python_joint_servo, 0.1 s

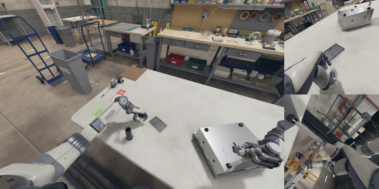R joints 27 83 -50 96 -23 105 -28, 317 -319 1047, 10 99 -6, -99 9 -12, 0, tips 16 41 123, 17 49 125, 6 41 75, -10 39 73, -22 38 71. L joints 31 19 -33 74 70 -74 -34, 527 77 801, -32 -18 -93, -50 87 0, 11, tips 17 -29 106, 17 -66 108, 7 -44 74, -10 -41 65, -21 -39 60. Torso joints 751. Base. Camera 131 12 1466, 71 11 -70, 15 -99 0
right.servo_j([0.467, 1.456, -0.873, 1.675, -0.397, 1.839, -0.497])
right.gripper.move(0.000)
right.move_thumb(0.016, 0.041, 0.123)
right.move_index(0.017, 0.049, 0.125)
right.move_middle(0.006, 0.041, 0.075)
right.move_ring(-0.010, 0.039, 0.073)
right.move_little(-0.022, 0.038, 0.071)
left.servo_j([0.540, 0.339, -0.573, 1.285, 1.215, -1.291, -0.591])
left.gripper.move(0.011)
left.move_thumb(0.017, -0.029, 0.106)
left.move_index(0.017, -0.066, 0.108)
left.move_middle(0.007, -0.044, 0.074)
left.move_ring(-0.010, -0.041, 0.065)
left.move_little(-0.021, -0.039, 0.060)
torso.move(0.751)
base.move(0.000, 0.000, 0.000)

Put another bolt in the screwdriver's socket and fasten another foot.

right.servo_j([0.467, 1.457, -0.873, 1.676, -0.403, 1.835, -0.495])
right.move_thumb(0.023, 0.071, 0.107)
right.move_index(0.024, 0.017, 0.105)
right.move_middle(0.007, 0.041, 0.071)
right.move_ring(-0.010, 0.040, 0.066)
right.move_little(-0.021, 0.039, 0.060)
left.move_thumb(0.017, -0.028, 0.107)
left.move_middle(0.006, -0.044, 0.073)
left.move_little(-0.021, -0.039, 0.059)
